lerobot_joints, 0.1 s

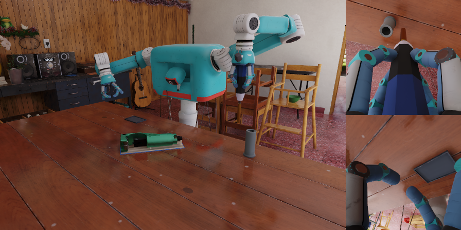R joints 53 56 -36 116 -91 95 63, 413 -208 919, -1 29 -96, -100 -1 1, 16, tips 0 -15 111, 92 0 112, 0 15 111, -97 0 108. L joints 58 119 -47 115 -63 90 -13, 311 499 1050, 1 -1 -100, 86 -51 1, 25, tips 0 21 122, 19 0 123, 0 -17 122, -19 0 123. Torso joints 390. Base. Camera 1146 901 1216, -71 -64 -30, -67 75 -2
{"right_j1.pos": 52.7, "right_j2.pos": 56.3, "right_j3.pos": -35.8, "right_j4.pos": 116.0, "right_j5.pos": -91.2, "right_j6.pos": 95.2, "right_j7.pos": 62.6, "right_grip.pos": 13, "right_thumb_x.pos": 0.0, "right_thumb_y.pos": -14.9, "right_thumb_z.pos": 110.9, "right_index_x.pos": 92.1, "right_index_y.pos": 0.0, "right_index_z.pos": 112.1, "right_middle_x.pos": 0.0, "right_middle_y.pos": 14.5, "right_middle_z.pos": 111.1, "right_ring_x.pos": -96.6, "right_ring_y.pos": 0.0, "right_ring_z.pos": 108.0, "left_j1.pos": 58.3, "left_j2.pos": 119.2, "left_j3.pos": -46.6, "left_j4.pos": 115.0, "left_j5.pos": -63.0, "left_j6.pos": 90.1, "left_j7.pos": -12.7, "left_grip.pos": 20, "left_thumb_x.pos": 0.0, "left_thumb_y.pos": 20.8, "left_thumb_z.pos": 122.1, "left_index_x.pos": 19.3, "left_index_y.pos": 0.0, "left_index_z.pos": 122.7, "left_middle_x.pos": 0.0, "left_middle_y.pos": -17.2, "left_middle_z.pos": 122.2, "left_ring_x.pos": -18.6, "left_ring_y.pos": 0.0, "left_ring_z.pos": 122.6, "t1.pos": 390.4, "forward.pos": 0.0, "left.pos": 0.0, "turn_left.pos": 0.0}

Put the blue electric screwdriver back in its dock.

{"right_j1.pos": 52.8, "right_j2.pos": 56.3, "right_j3.pos": -35.8, "right_j4.pos": 115.9, "right_j5.pos": -91.3, "right_j6.pos": 95.3, "right_j7.pos": 62.5, "right_grip.pos": 13, "right_thumb_x.pos": 0.0, "right_thumb_y.pos": -14.1, "right_thumb_z.pos": 110.9, "right_index_x.pos": 96.1, "right_index_y.pos": 0.0, "right_index_z.pos": 108.2, "right_middle_x.pos": 0.0, "right_middle_y.pos": 13.9, "right_middle_z.pos": 111.0, "right_ring_x.pos": -96.6, "right_ring_y.pos": 0.0, "right_ring_z.pos": 108.1, "left_j1.pos": 59.5, "left_j2.pos": 124.1, "left_j3.pos": -52.6, "left_j4.pos": 112.9, "left_j5.pos": -62.3, "left_j6.pos": 88.0, "left_j7.pos": -20.7, "left_grip.pos": 8, "left_thumb_x.pos": 0.0, "left_thumb_y.pos": -5.4, "left_thumb_z.pos": 106.0, "left_index_x.pos": -17.6, "left_index_y.pos": 1.0, "left_index_z.pos": 94.7, "left_middle_x.pos": -1.0, "left_middle_y.pos": 17.8, "left_middle_z.pos": 96.2, "left_ring_x.pos": 18.3, "left_ring_y.pos": 0.0, "left_ring_z.pos": 93.6, "t1.pos": 389.8, "forward.pos": 0.0, "left.pos": 0.0, "turn_left.pos": 0.0}
